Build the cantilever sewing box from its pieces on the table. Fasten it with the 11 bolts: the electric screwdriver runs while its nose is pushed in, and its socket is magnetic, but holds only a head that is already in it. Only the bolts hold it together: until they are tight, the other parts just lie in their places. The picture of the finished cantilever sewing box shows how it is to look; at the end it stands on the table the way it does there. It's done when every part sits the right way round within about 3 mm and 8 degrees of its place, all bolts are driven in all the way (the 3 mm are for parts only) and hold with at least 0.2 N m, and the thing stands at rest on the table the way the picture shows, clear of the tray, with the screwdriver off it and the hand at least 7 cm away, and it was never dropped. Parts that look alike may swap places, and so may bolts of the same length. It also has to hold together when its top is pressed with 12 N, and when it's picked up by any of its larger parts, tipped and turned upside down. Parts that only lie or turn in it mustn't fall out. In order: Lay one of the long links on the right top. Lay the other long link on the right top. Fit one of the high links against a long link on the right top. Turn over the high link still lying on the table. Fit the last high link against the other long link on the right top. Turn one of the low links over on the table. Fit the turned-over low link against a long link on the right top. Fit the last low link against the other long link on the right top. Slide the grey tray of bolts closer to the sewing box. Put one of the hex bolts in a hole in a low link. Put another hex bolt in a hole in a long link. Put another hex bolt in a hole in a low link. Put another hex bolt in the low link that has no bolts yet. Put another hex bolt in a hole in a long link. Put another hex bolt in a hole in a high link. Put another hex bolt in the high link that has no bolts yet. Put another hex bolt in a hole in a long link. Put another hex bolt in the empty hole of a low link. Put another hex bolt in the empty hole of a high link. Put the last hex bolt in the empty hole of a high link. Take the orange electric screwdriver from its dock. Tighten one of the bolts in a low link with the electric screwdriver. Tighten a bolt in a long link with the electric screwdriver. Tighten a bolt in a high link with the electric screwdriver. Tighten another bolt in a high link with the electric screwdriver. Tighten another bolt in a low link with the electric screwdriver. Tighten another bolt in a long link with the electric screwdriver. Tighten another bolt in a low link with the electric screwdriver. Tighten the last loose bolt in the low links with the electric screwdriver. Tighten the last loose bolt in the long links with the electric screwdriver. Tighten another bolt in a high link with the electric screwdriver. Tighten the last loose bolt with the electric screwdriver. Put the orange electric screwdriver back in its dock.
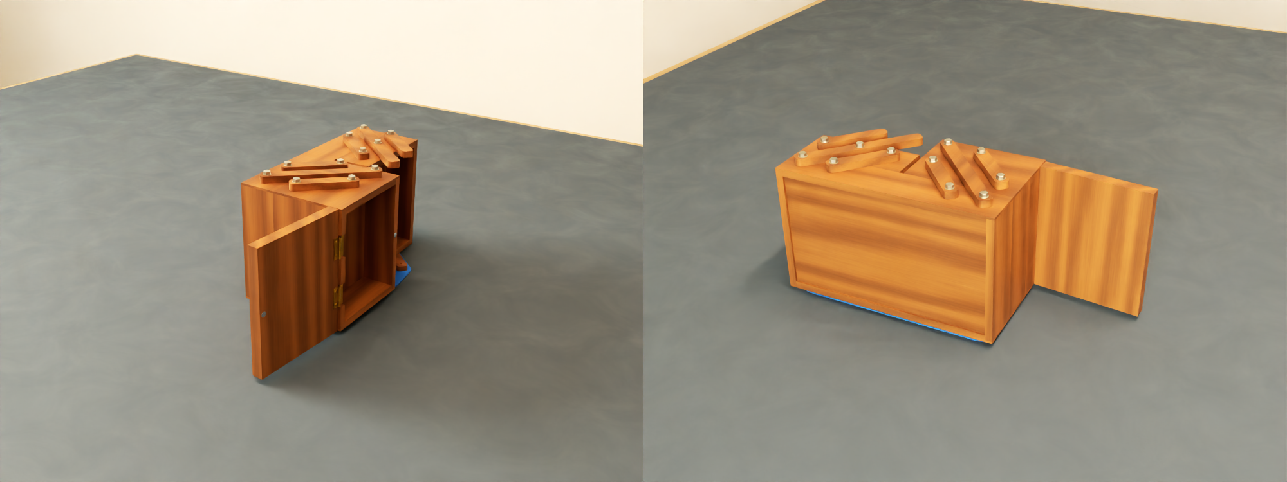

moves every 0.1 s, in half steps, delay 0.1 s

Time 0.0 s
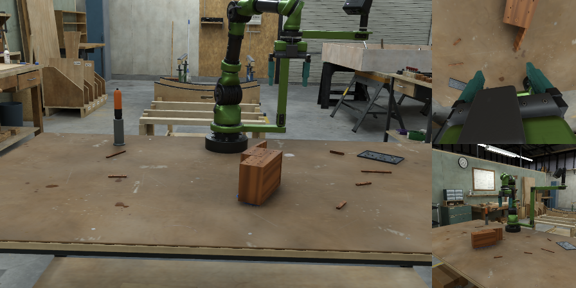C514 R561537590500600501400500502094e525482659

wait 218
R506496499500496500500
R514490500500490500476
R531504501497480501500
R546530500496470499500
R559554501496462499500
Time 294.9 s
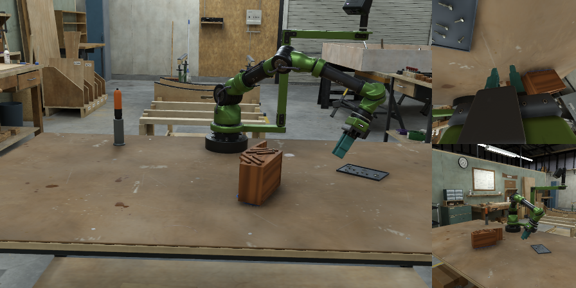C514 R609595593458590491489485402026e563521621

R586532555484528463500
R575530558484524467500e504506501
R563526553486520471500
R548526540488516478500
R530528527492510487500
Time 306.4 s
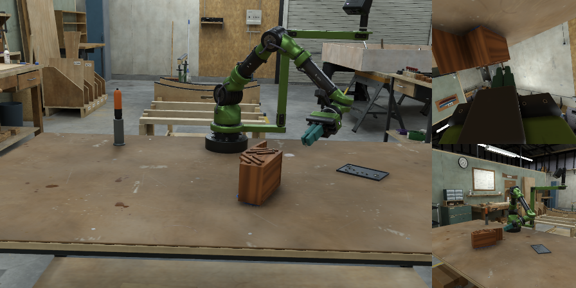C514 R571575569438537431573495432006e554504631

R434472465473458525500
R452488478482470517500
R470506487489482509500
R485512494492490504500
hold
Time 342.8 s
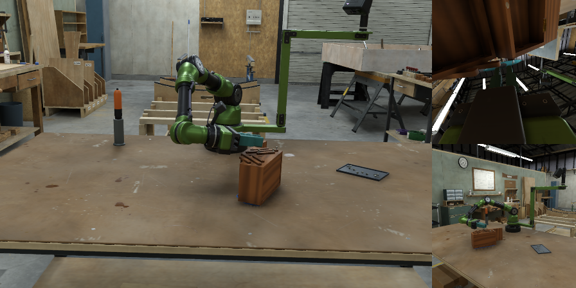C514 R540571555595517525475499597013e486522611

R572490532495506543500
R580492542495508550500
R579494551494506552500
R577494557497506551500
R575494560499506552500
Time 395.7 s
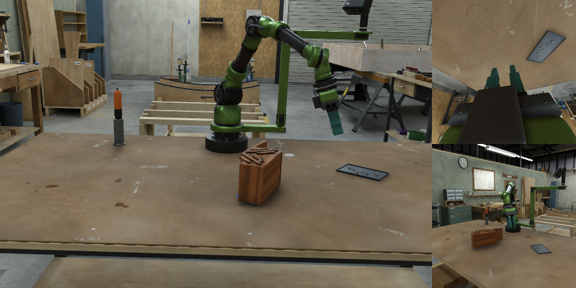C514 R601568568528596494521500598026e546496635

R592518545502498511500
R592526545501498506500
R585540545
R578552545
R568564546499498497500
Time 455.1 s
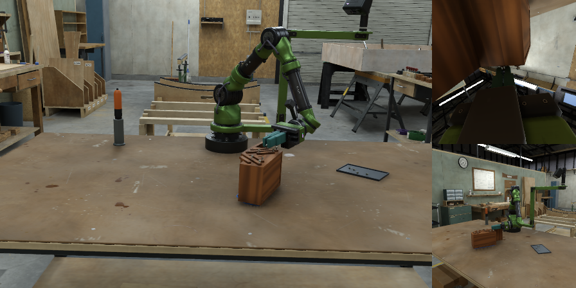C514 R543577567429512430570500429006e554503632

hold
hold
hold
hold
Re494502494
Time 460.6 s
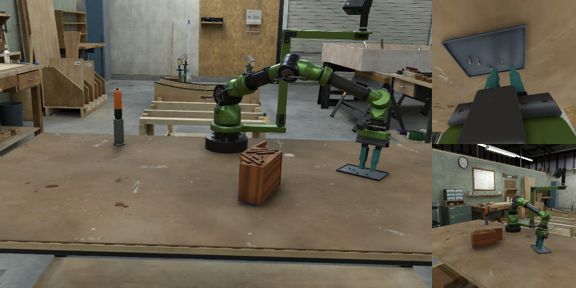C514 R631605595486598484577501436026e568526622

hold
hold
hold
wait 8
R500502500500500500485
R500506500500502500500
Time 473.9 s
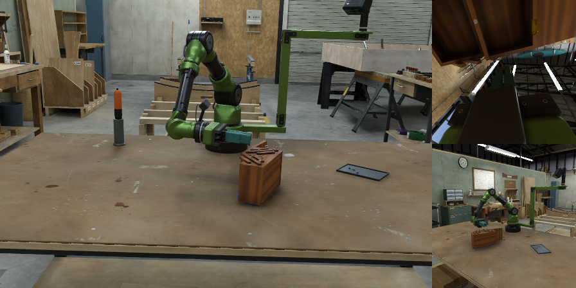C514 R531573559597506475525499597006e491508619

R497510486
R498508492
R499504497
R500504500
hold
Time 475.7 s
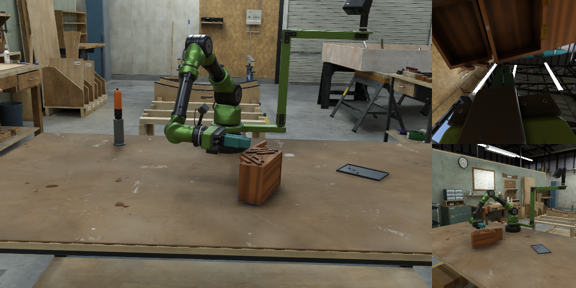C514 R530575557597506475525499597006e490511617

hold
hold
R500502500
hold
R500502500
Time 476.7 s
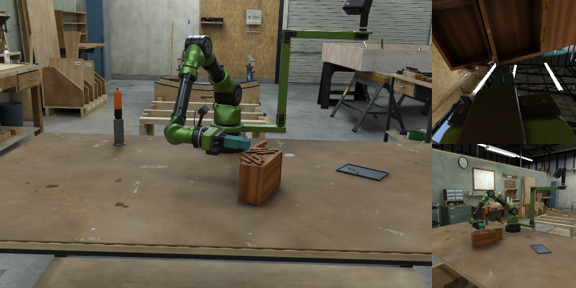C514 R530576557597506475525499597006e490511617

hold
hold
hold
hold
hold
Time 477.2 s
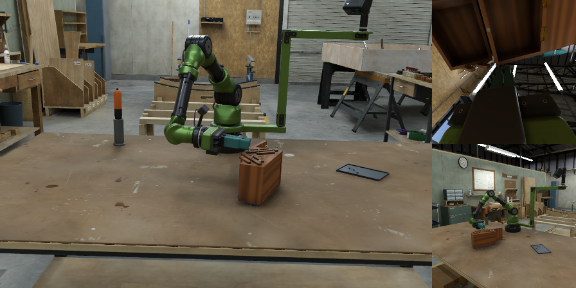C514 R530576557597506475525499597006e490511617

hold
hold
hold
R500498500
hold
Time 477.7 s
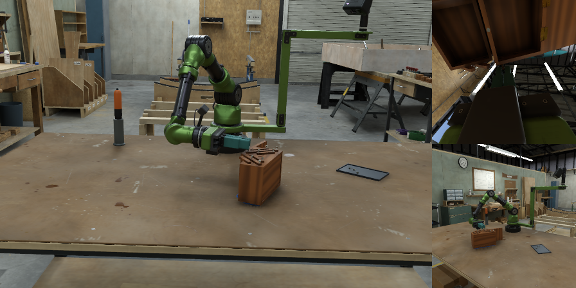C514 R530576557597506475525499597006e490511617

hold
hold
hold
R500502500
hold
R500504500
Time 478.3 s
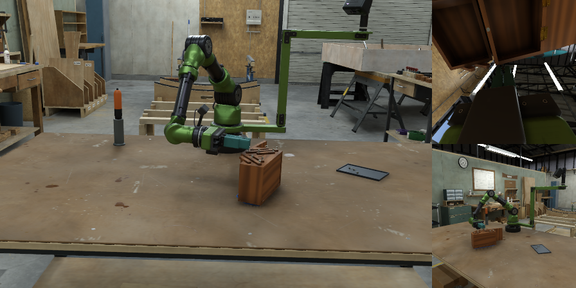C514 R530576557597506475525499597006e490511617

hold
R500502500
hold
R500502500
hold
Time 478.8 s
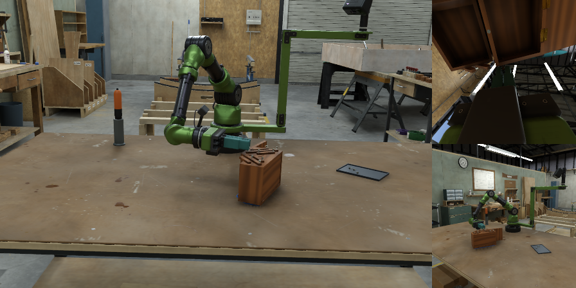C514 R530576557597506475525499597006e490511617

R500502500
R500502500
R500502500
R500502500
R500502500
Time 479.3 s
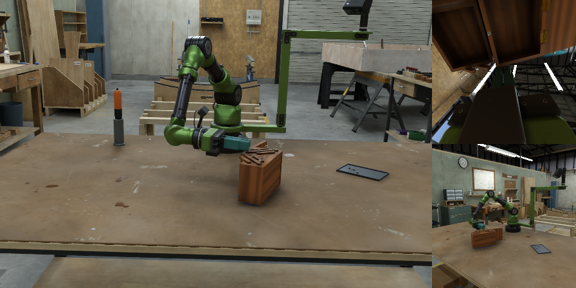C514 R530577557597506475525499597006e490512616

hold
hold
hold
hold
hold
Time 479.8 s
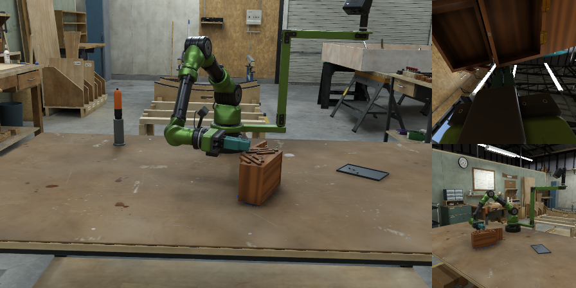C514 R530577557597506475525499597006e490512616

hold
hold
hold
hold
hold
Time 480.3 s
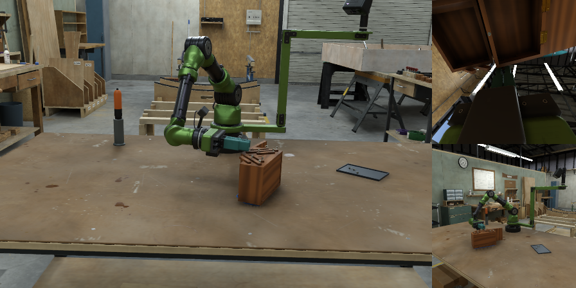C514 R530577557597506475525499597006e490512616

hold
hold
hold
hold
hold
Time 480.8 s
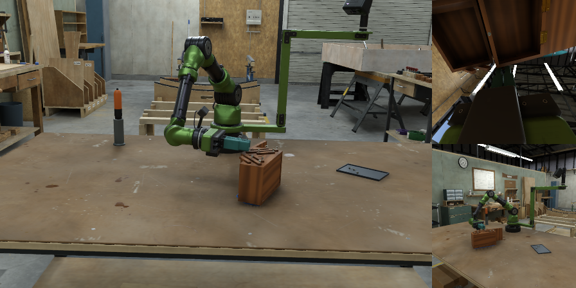C514 R530577557597506475525499597006e490512616

hold
hold
hold
hold
hold
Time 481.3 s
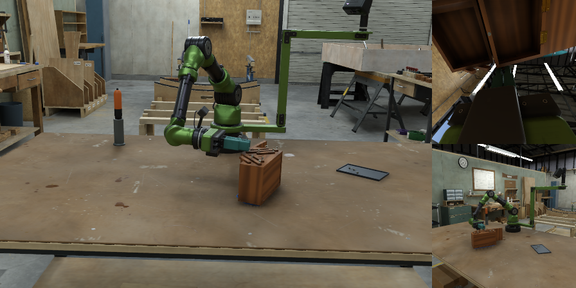C514 R530577557597506475525499597006e490512616

hold
hold
hold
hold
hold
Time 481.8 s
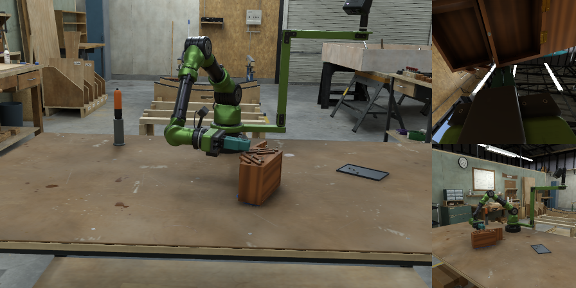C514 R530577557597506475525499597006e490512616

hold
hold
hold
hold
hold
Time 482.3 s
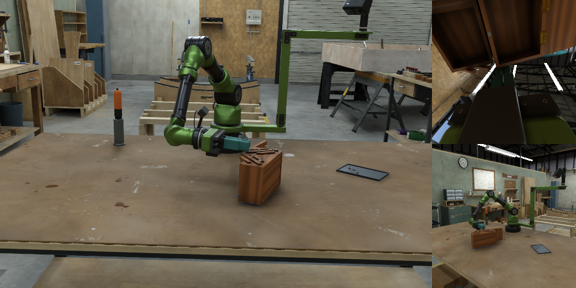C514 R530577557597506475525499597006e490512616

hold
hold
hold
hold
hold
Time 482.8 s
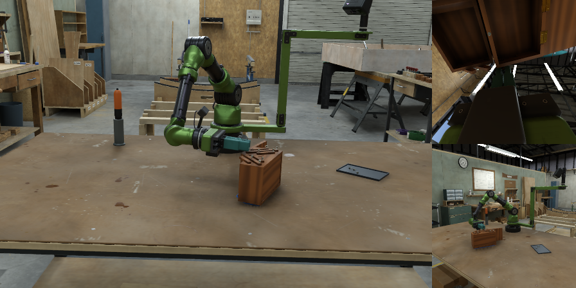C514 R530577557597506475525499597006e490512616

hold
hold
hold
R500500500500500500514
R500500500500500500507
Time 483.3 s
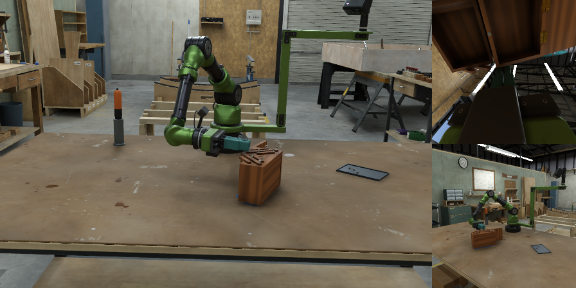C514 R530577557597506475525499597006e490512616

hold
hold
hold
hold
R500498500
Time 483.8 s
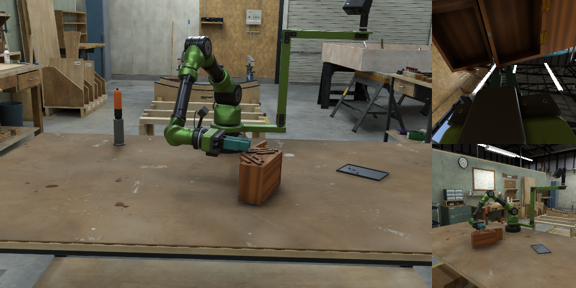C514 R530577557597506475525499597013e490512616

R500490500
R502480501
R508470503496496502500
R519468508491488506513
R543474519482476512500
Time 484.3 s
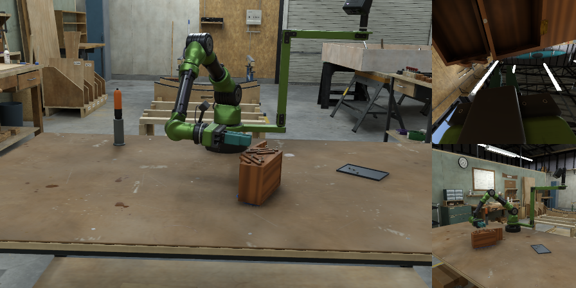C514 R531572557597507477523501597013e491509618

R564482534473464518500
R578486545462452520500
R580486549457444521500
R575482553455442520500
R568480553456442516500
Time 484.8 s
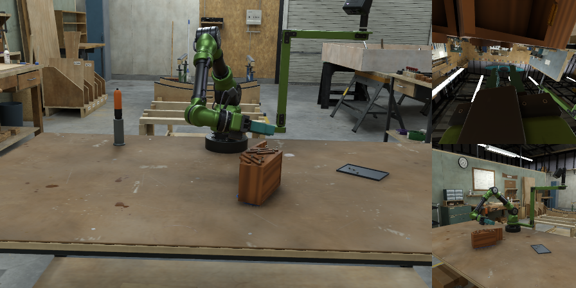C514 R550567568597522512481532593026e498504620

R559482552454440510500
R552484552454440507500
R546490550455440506500
R544496546456438504500
R539500543457436500500
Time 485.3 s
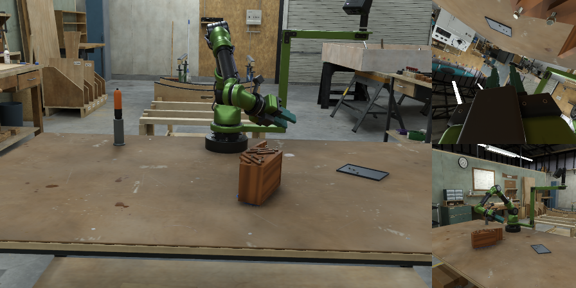C514 R564563582577543547436560548026e506500621

R534500540459436496500
R530500535462436496500
R527500528462436496500
R528500523464436493500
R525500520465434491500
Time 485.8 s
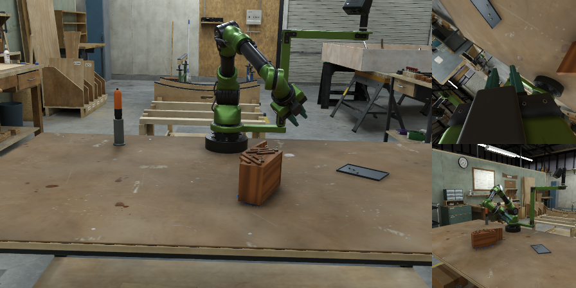C514 R573563592544563564429568481026e514501620

R526500515466432489500
R527500513469432489500
R529500510470432487500
R530502506472432488500
R532502502473430489500
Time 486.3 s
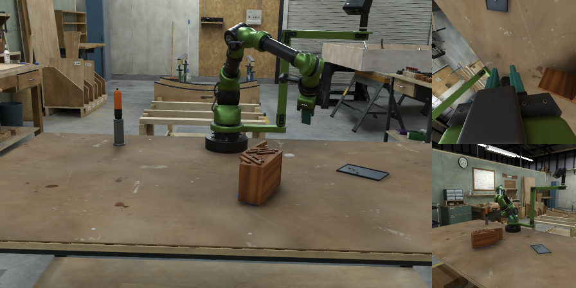C514 R580563595511579560467560427026e523502619

R534500499475430488500
R537500499475430488500
R541500496476428489500
R547502495478428490500
R551508496480428491500
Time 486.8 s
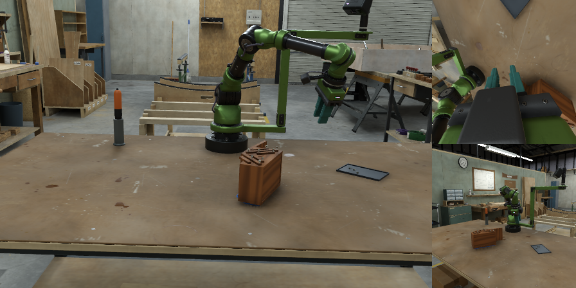C514 R590564595487591539528541413026e535504619

R555526496480428491500
R560546497480428491500
R563566499481428492500
R564576502483430493500
R563582504483434496500
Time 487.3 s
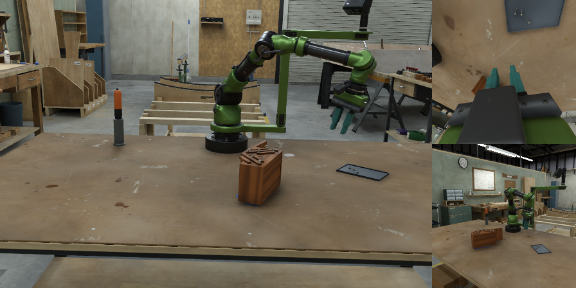C514 R605575594477597509580524446026e547508621

R563582506483440496500
R562582508483444496500
R557578509486448495500e535538495
R548568508489458498500
R537558506491468499500
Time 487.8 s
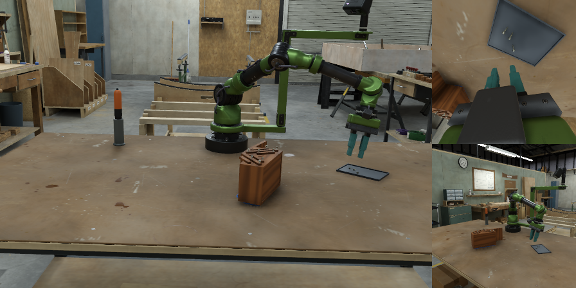C514 R622598596482597483598517495026e560519620

R524548504494478498500
R512536503497488498500
R504520501
hold
hold
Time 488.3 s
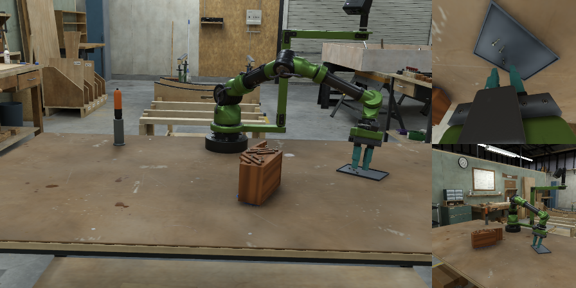C514 R626606596485596478598517505026e563523620

hold
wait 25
R499500502500502500485
R499504502500508500500
R499506502500510500500
R499508502
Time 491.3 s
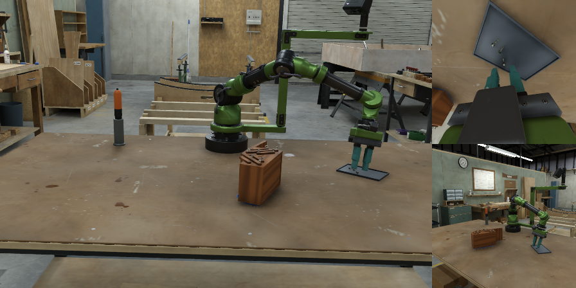C514 R626606597484596479599516501025e563523620

R500508500
R500510500
R500508500
R500508500
R500508500
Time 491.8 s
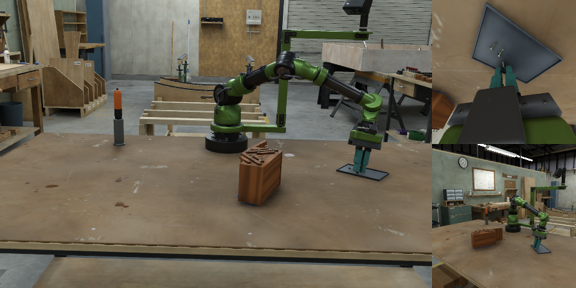C514 R626608597484596479599516500011e564524620

R500508500
R500506500
hold
R498504499500500500489
hold
hold
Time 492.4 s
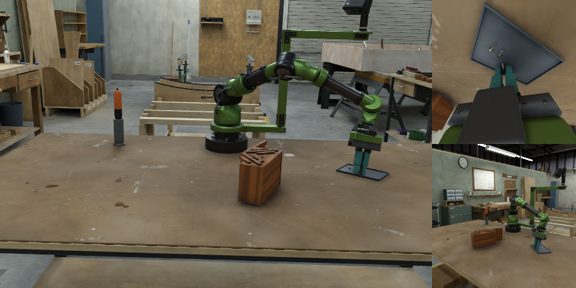C514 R626609597485597479599516500007e564525620

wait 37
R497504501
R499498502
R497488501
R497470498500498500500
R492456494497496501500
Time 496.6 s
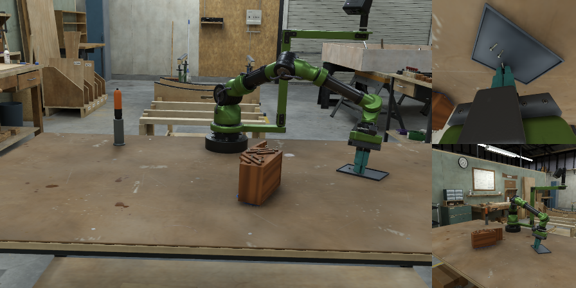C514 R625608597484596479599516500006e563523620

R483442489493490500500e472462503
R475432480489484498500
R465422474485480497500
R458416469483476496500
R452412468482474495500
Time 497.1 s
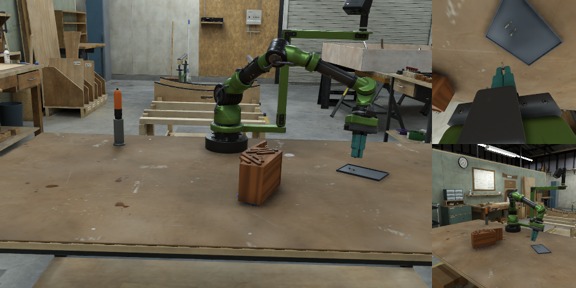C514 R619590592490594468598515512006e551508623

R448414467482470495500
R439424466478468493500
R430438465476464489500e394438542
R423454467476460486500
R419470470474458485500
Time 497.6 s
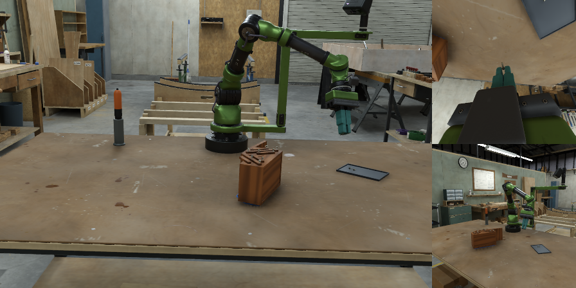C514 R605571584507587451593512535006e531494631

R421482471476460482500
R425490471479462481500e437468578
R426496470482462480500
R426498470481460478500
R423500467481458475500e462498520
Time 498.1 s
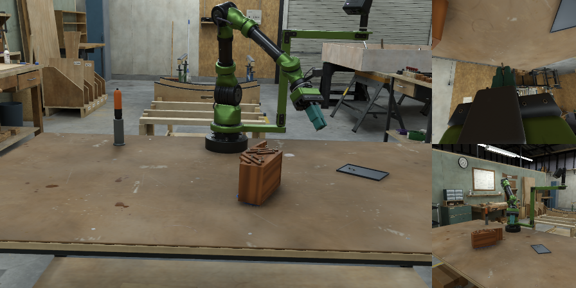C514 R584566576540572443576509565006e510484649

R421500463482454473500
R421498459482452469500
R421500456485454466500
R421504456487454465500
R420506458492454466500
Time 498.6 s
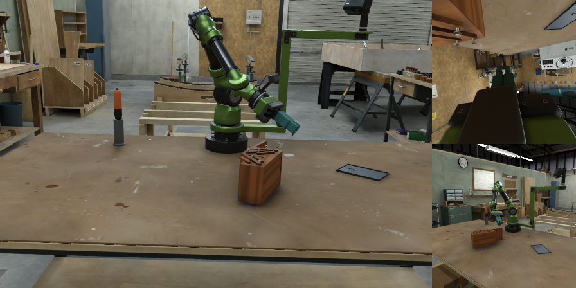C514 R564566566577547458546505589006e488492643

R419508462495454465500
R419508467497454464500
R421508473500458468500
R431508480502464472500
R444512486502472479500
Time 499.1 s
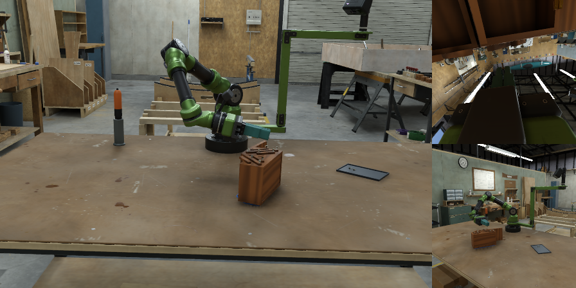C514 R540569555599515496504500600006e468525623

R465518491502482487500
R482518495500490493500
hold
hold
hold
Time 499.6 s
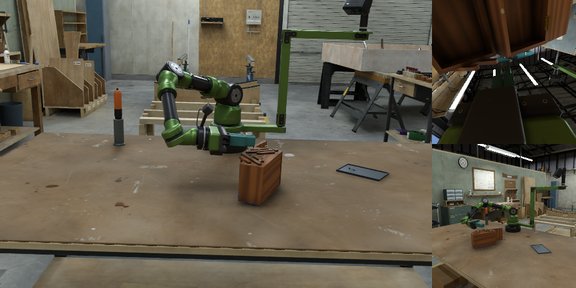C514 R533572553599506509491499600006e467535618

hold
hold
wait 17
R501500496
R501502481
R501504469
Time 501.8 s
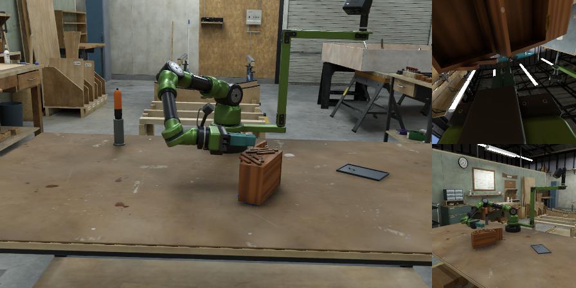C514 R533572553599506508492500600006e467535618

R502508468
R502510475
R502508487
R501506496
hold
